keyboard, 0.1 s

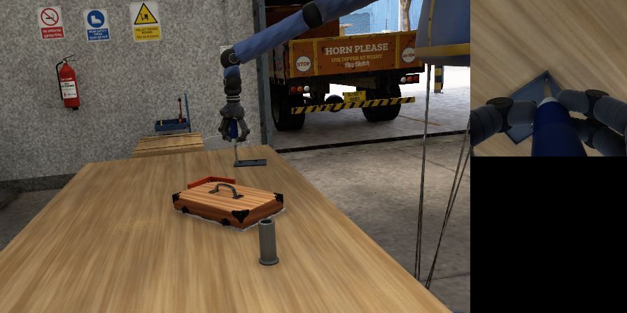R -28 346 1796, -4 100 4, -73 -6 68, 19, tips 0 -22 157, 15 17 159, -15 22 159. Base. Camera 1222, -2 23 97, 100 8 0

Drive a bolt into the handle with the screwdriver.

> d1 r1 x15
